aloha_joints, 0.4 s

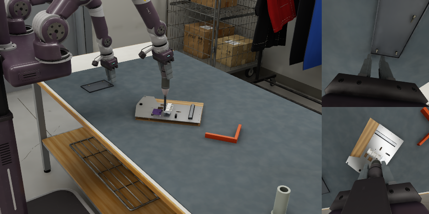R joints 3 42 22 84 -1 17 1, 552 -220 200, 26 -2 -97, -5 -100 1, 36. L joints 2 74 6 86 -3 4 3, 516 208 37, 17 1 -99, -5 100 0, 24. Torso joints 810. Base. Camera -430 -1482 845, 54 71 -45, 80 -59 2
[0.043, 1.291, 0.101, 1.496, -0.050, 0.078, 0.059, 0.25, 0.060, 0.733, 0.385, 1.475, -0.023, 0.294, 0.016, 0.38, 0.810, 0.000, 0.000, 0.000]

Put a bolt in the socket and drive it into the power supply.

[0.042, 1.291, 0.100, 1.496, -0.049, 0.079, 0.058, 0.25, 0.060, 0.744, 0.387, 1.468, -0.027, 0.288, 0.020, 0.28, 0.810, 0.000, 0.000, 0.000]
